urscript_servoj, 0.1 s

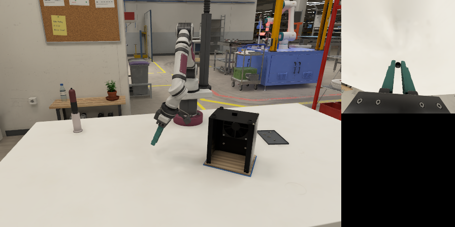R joints 21 43 99 -48 54 109, 344 -238 63, -20 -35 -91, 87 -49 0, 15. Camera 1206 -345 497, -92 19 -34, 20 98 -1
servoj([0.3731, 0.7508, 1.7341, -0.8325, 0.9427, 1.9004])
rq_move(207)

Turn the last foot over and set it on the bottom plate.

servoj([0.3848, 0.6265, 1.7258, -0.5920, 1.0151, 1.6300])
rq_move(254)
